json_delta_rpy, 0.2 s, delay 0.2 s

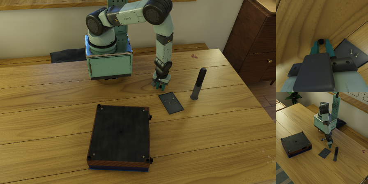R 179 292 14, -13 9 -99, 59 81 0, 26. Camera 1063 -76 973, -66 17 -73, 20 98 5

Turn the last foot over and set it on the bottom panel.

{"arm": {"position": {"x": 0.5, "y": 0.3, "z": 0.0}, "grip": 0.00}}
